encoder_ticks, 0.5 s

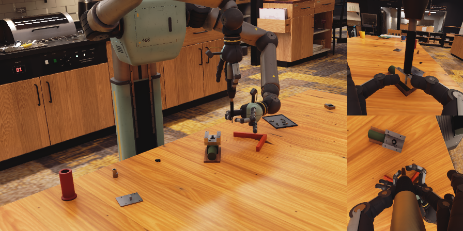R joints 118 -8 -113 78 -70 35 11, 511 93 242, -4 -1 -100, -96 27 4, 19, tips 0 -20 144, 23 77 145, 0 17 145, -23 78 145. L joints 50 55 -94 90 13 46 147, 515 90 103, 17 -99 0, -99 -17 1, 16, tips 0 18 128, 23 -98 134, 0 -16 130, -23 -102 130. Torso joints 705. Base. Camera 1766 -872 660, -82 47 -32, 51 86 -6
3393,1961,760,2936,1257,2446,2177,19,0,-20,144,23,77,145,0,17,145,-23,78,145,2613,2669,977,3075,2198,2575,3718,16,0,18,128,23,-98,134,0,-16,130,-23,-102,130,705,0,0,2048

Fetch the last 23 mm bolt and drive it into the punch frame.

3394,1966,761,2941,1256,2445,2176,4,0,5,132,23,77,145,0,-21,121,-23,78,145,2608,2680,979,3073,2198,2588,3717,16,0,17,129,23,-102,130,0,-16,130,-23,-102,129,705,0,0,2048
